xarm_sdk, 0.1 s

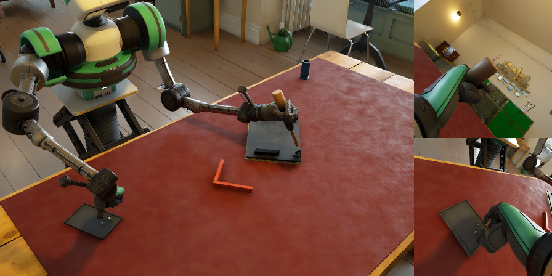R 517 -289 804, -5 -17 -98, -75 66 -7, 4, tips 17 33 107, 18 61 108, 6 43 74, -10 40 66, -21 39 59. L 699 322 980, 85 -49 18, -40 -84 -37, 0, tips 14 -49 121, 23 -43 123, 5 -46 123, -9 -33 64, -21 -36 65. Base. Camera 1409 -653 1720, -62 54 -58, 66 75 0
right.set_servo_cartesian([517.2, -289.4, 804.2, -175.7, -9.1, -132.3])
right.set_gripper_position(33)
right.move_thumb(17.4, 33.2, 106.7)
right.move_index(18.3, 60.7, 108.0)
right.move_middle(6.5, 43.3, 73.7)
right.move_ring(-10.4, 40.0, 65.9)
right.move_little(-21.3, 38.9, 59.3)
left.set_servo_cartesian([699.3, 321.7, 979.6, -64.1, -65.4, -143.6])
left.set_gripper_position(0)
left.move_thumb(14.0, -48.5, 120.8)
left.move_index(22.6, -43.4, 123.3)
left.move_middle(4.8, -46.5, 123.0)
left.move_ring(-9.2, -33.4, 64.4)
left.move_little(-21.4, -35.9, 65.1)
base.move(0.0, 0.0, 0.0)

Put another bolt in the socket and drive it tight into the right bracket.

right.set_servo_cartesian([516.0, -290.1, 803.3, -175.8, -10.6, -122.8])
right.move_thumb(17.4, 33.7, 106.8)
right.move_index(17.9, 60.5, 107.8)
right.move_middle(6.5, 43.3, 73.5)
right.move_ring(-10.4, 40.4, 65.3)
right.move_little(-21.2, 38.9, 59.3)
left.set_servo_cartesian([699.1, 321.4, 980.4, -64.9, -65.5, -142.9])
left.move_thumb(9.0, -63.3, 113.7)
left.move_index(17.7, -32.2, 117.2)
left.move_middle(4.9, -34.3, 115.2)
left.move_ring(-9.2, -37.0, 60.3)
left.move_little(-20.8, -39.3, 58.6)
base.move(0.0, -0.1, 0.0)
